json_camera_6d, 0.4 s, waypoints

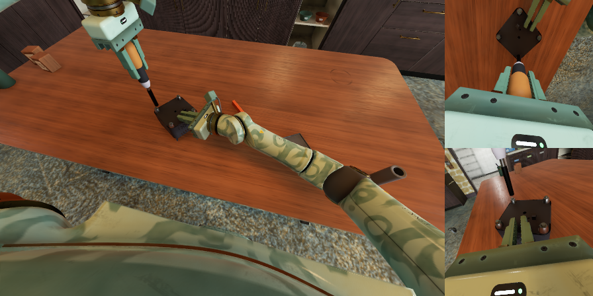R -134 -109 507, -86 -26 44, 45 -78 43, 10. L -225 -212 398, 0 50 87, -25 84 -48, 34. Base. Head 14 60. Camera 481, 0 -50 -87
{"right": {"position": [-0.134, -0.109, 0.507], "rotation": [-0.231, -0.572, -0.787, 0.453, -0.779, 0.433], "gripper": 0.010}, "left": {"position": [-0.225, -0.212, 0.398], "rotation": [0.969, 0.213, -0.122, -0.246, 0.842, -0.480], "gripper": 0.034}, "base": [0.000, 0.000, 0.000], "head": [0.245, 1.052]}

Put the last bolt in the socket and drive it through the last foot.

{"right": {"position": [-0.134, -0.106, 0.511], "rotation": [-0.241, -0.577, -0.780, 0.454, -0.778, 0.435], "gripper": 0.010}, "left": {"position": [-0.225, -0.213, 0.397], "rotation": [0.969, 0.211, -0.127, -0.246, 0.843, -0.478], "gripper": 0.000}, "base": [0.000, 0.001, 0.000], "head": [0.242, 1.052]}
